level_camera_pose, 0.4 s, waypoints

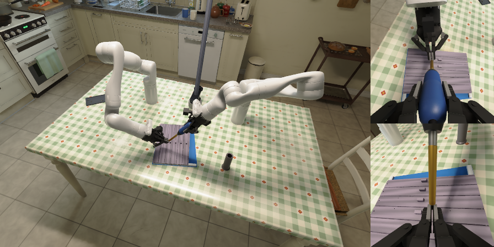R -83 851 702, 76 64 16, 3 21 -98, 2. L 40 707 675, -55 82 17, 4 -18 98, 33. Camera 1705, 3 71 70, 100 -4 0
R479713426576564516503521402002 L510677419445582517504482598033

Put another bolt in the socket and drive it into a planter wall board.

R479713425575564517504521402017 L510677419445582517504482598000
